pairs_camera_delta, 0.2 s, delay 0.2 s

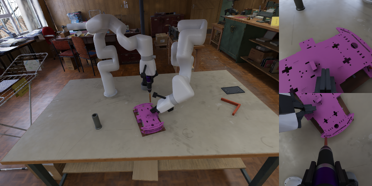R 64 -88 981, 11 83 55, -93 -12 35, 31. L 98 115 974, -72 47 51, 23 -54 81, 0. Camera 724, -8 -83 -55

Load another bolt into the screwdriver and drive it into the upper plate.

R: position x=-1 y=+1 z=-1 rotation rx=-0.3 ry=+0.1 rz=+0.0 grip=-31
